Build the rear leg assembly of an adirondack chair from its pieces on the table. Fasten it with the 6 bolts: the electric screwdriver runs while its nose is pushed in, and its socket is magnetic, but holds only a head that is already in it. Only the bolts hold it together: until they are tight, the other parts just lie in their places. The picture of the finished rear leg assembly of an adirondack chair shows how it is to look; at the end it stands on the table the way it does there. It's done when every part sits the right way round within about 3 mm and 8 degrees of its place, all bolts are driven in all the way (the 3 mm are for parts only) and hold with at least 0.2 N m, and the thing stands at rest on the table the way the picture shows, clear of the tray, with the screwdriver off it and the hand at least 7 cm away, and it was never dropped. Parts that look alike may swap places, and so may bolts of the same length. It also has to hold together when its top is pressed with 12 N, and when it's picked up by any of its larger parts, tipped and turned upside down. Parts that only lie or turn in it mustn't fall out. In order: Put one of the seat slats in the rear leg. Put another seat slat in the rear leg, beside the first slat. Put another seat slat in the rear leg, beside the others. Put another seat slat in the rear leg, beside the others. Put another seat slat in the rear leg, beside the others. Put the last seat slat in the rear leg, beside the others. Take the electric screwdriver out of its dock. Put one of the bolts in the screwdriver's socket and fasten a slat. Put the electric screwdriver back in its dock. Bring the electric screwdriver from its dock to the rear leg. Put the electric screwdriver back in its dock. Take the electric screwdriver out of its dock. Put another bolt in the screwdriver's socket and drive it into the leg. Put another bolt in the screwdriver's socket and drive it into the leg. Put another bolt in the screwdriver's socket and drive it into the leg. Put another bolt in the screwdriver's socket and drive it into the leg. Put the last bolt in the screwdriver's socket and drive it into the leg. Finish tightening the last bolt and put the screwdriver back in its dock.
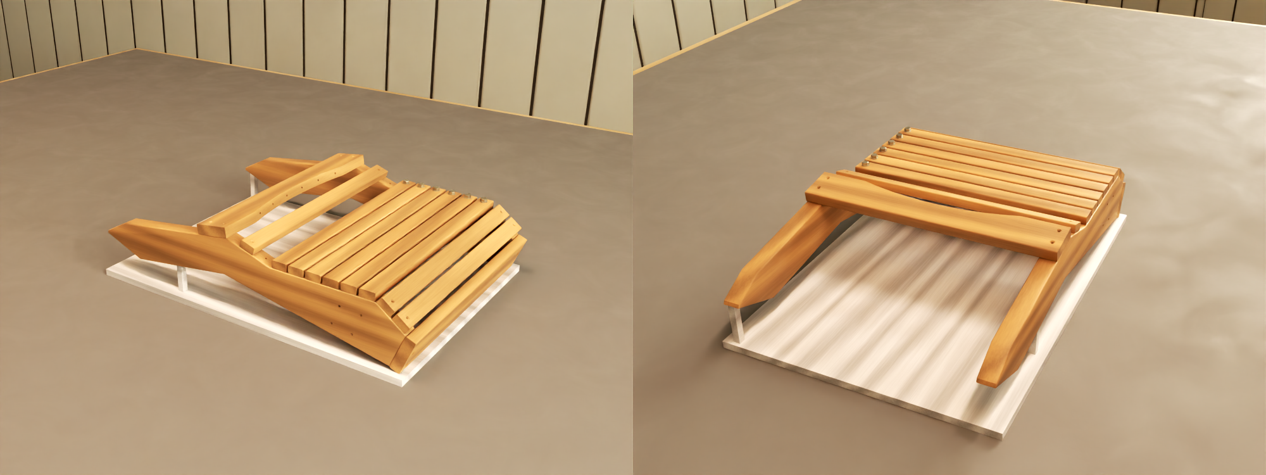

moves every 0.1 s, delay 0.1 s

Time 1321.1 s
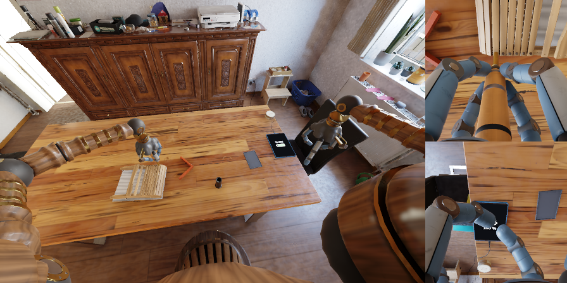C552 R639670377501600500419500559010t500485663i646500658m500514663r354500658e668581277 L407705379500600501433501426023t500521679i523499679m500478679r480500678e352602296

L496499498501500495500
L491499497501500491500
L486499497502500487500
L483500496503500484500m502532480
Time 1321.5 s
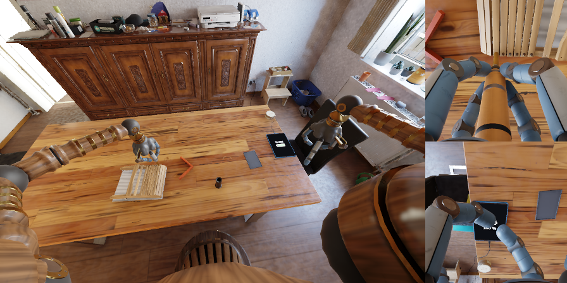C552 R639670377501600500419500559010t500485663i646500658m500514663r354500658e668581277 L405705378509600502433508426023t500521679i523499679m499478679r480501678e350603291

L482501496503500483500
L481502497503500482500e496518473
L482502497503500483500
L485500497503500485500
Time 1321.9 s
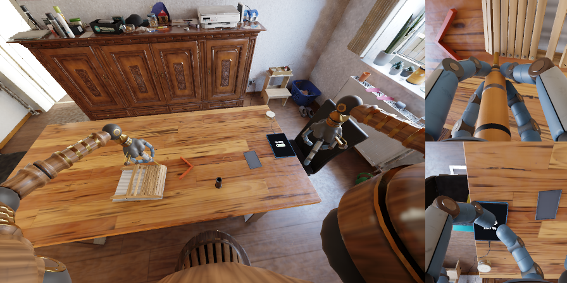C552 R640670377501600501419500559010t500485663i646500658m500514663r354500658e668582277 L398706378534594506438527427023t500521679i523499679m500478679r480500678e346611278

L488497498502500489500
L492492498
L496487498499500501500
L497487497498500509500
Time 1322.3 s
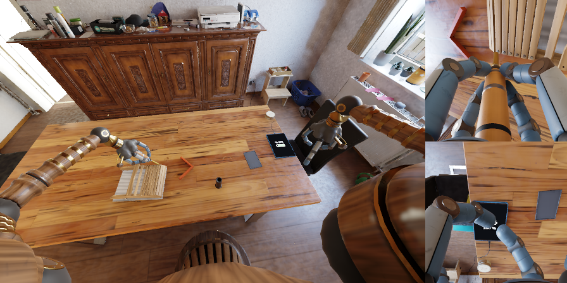C552 R640670377501600500419500559010t500485663i646500658m500514663r354500658e668582277 L394704377545589507441536427023t500521679i523500679m500478679r480500678e346615272

L498490496497500517500e493470519
L498491496495500522500
L498493497494501524500
L498498498495501521500
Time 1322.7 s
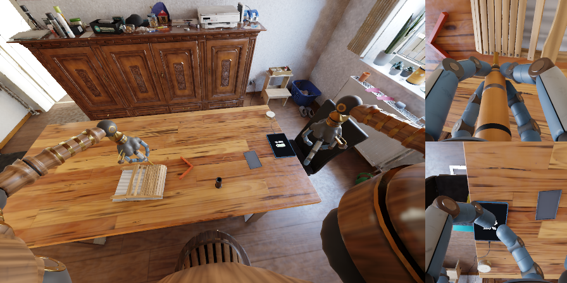C552 R640670377501600500419500559010t500485663i646500658m500514663r354500658e668582277 L392700376521598502435515426023t500521679i523500679m500478679r480500678e343604278

L499502499497500515500
L499505499499500508500
L499505498
L499503498
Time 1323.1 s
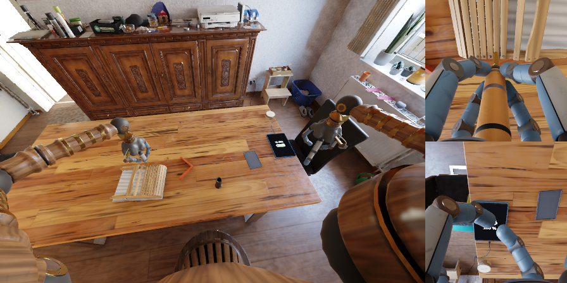C552 R639670376501600500419500559010t500485663i646500658m500514663r354500658e668582277 L391702375502600498433500426023t500521679i523500679m500478679r480500678e345598287

hold
hold
hold
hold
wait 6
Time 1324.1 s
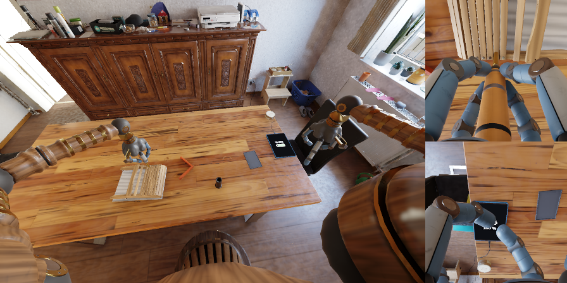C552 R639670377501600500419500559010t500485663i646500658m500514663r354500658e668582277 L391703375502600498433500426023t500521679i523500679m500478679r480500678e346599288

hold
hold
hold
hold
hold
hold
hold
hold
hold
hold
hold
Lr529500480
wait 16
Lm502532479
hold
hold
Lt500478488r529501481
hold
hold
hold
hold
hold
L498498500
L496498501
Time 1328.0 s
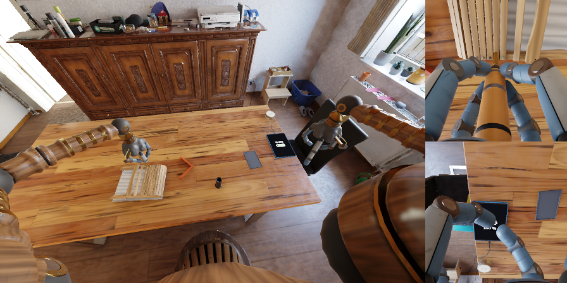C552 R639670377501600500419500559010t500485663i646500658m500514663r354500658e668582277 L391703375502600498433500426023t500521679i523500679m500478679r480500678e346599288

L494498502
L492499504e503497507
L492499505
L493500504500500500500
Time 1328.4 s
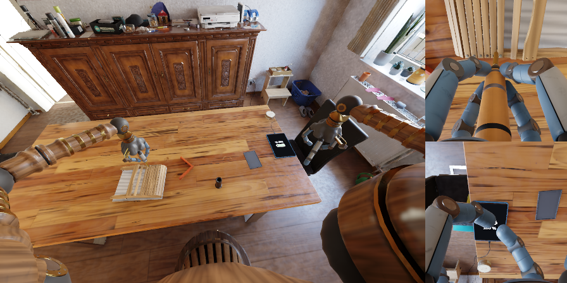C552 R639670377501600500419500559010t500485663i646500658m500514663r354500658e668582277 L389703377502600498433500426023t500521679i523500679m500478679r480500678e346598288

L495501502
hold
L499500499
hold
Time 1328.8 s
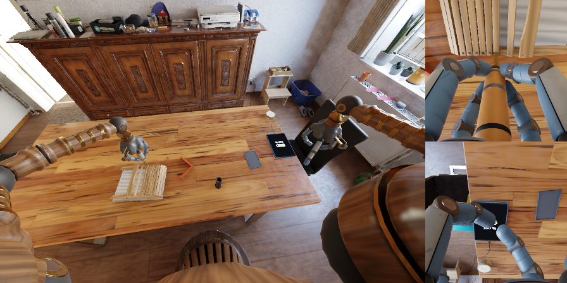C552 R639670377501600500419500559010t500485663i646500658m500514663r354500658e668582277 L387704378502600498433500426023t500521679i523500679m500478679r480500678e347598289

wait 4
Lt501478487
hold
Lt501478487
Lt501478487
Lt501478487
Lt501478487
Lt501478487
Lt501478487
Lt501478487r529502481
Lt501478487
Lt501478487
Lt501478487
Lt501478487
Lt501478487
Lt501478487
Lt501478487
Lt501478487
Lt501478487
Lt501478487
Lt501478487
Lt501478487
Lt501478487
Lt501478487
Lt501478487
Lt501478487
Lt501478487
Lt501478487
Lt501478487
Lt501478487
Lt501478487
Lt501478487
Lt501478487
Lt501478487
Lt501478487
Lt501478487
Lt501478487
Lt501478487
Lt501478486
Lt501478486
Lt501478487
Lt501478487
Lt501478487
L500499498t501478487
L500500498t501478487
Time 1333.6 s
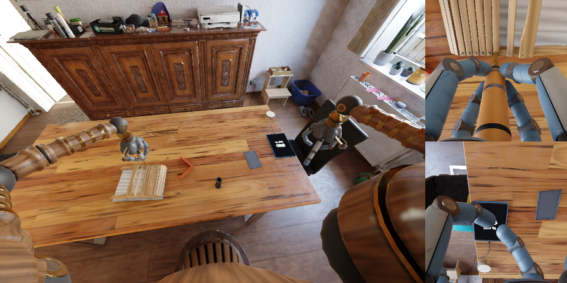C552 R639670377501600500419500559010t500485663i646500658m500514663r354500658e668582277 L387704378502600498433500426023t500521679i523500679m500478679r480500678e347598289

L499500499t501478487
L499501499t501478487
Lt501478487
L500502499t501478487
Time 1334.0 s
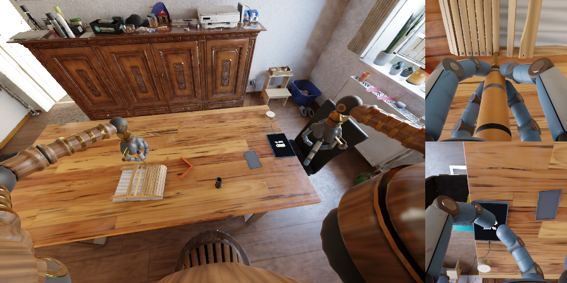C552 R639670377501600500419500559010t500485663i646500658m500514663r354500658e668582277 L387704378502600498433500426023t500521679i523500679m500478679r480500678e347599289

Lt501478487
Lt501478487
Lt501478487
Lt501478487
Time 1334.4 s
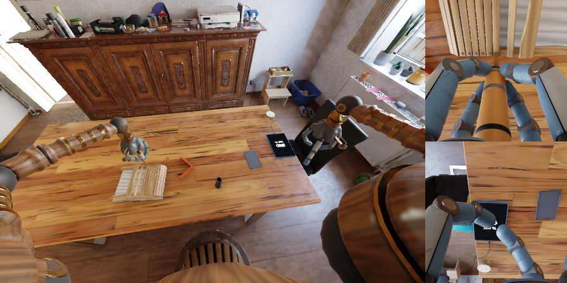C552 R639670377501600500419500559010t500485663i646500658m500514663r354500658e668582277 L387705379502600498433500426023t500521679i523500679m500478679r480500678e347599290

Lt501478487
Lt501478487
Lt501478487
Lt501478487
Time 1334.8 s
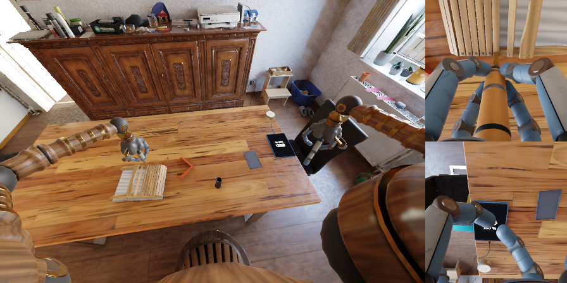C552 R639670377501600500419500559010t500485663i646500658m500514663r354500658e668582277 L387705379502600498433499426023t500521679i523500679m500478679r480500678e347599290

Lt501478487
Lt501478487
Lt501478487
Lt501478487
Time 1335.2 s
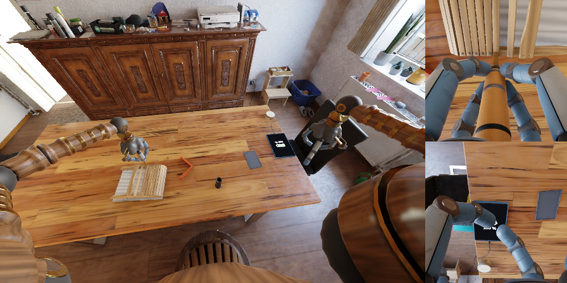C552 R639670377501600500419500559010t500485663i646500658m500514663r354500658e668582277 L387705379502600498433500426023t500521679i523500679m500478679r480500678e347599290

Lt501478487
Lt501478487
Lt501478487
Lt501478487
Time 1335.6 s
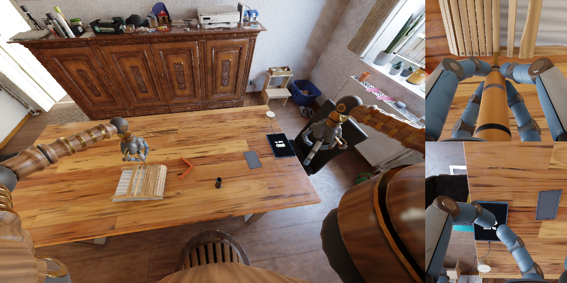C552 R639670377501600500419500559010t500485663i646500658m500514663r354500658e668582277 L387705379502600498433500426023t500521679i523500679m500478679r480500678e347599290

Lt501478487
Lt501478487
Lt501478487
Lt501478487
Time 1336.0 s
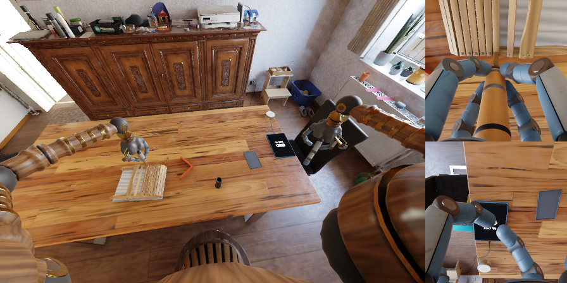C552 R639670377501600500419500559010t500485663i646500658m500514663r354500658e668582277 L387705379502600498433500426023t500521679i523500679m500478679r480500678e347599290

Lt501478487
Lt501478487
Lt501478487
Lt501478487
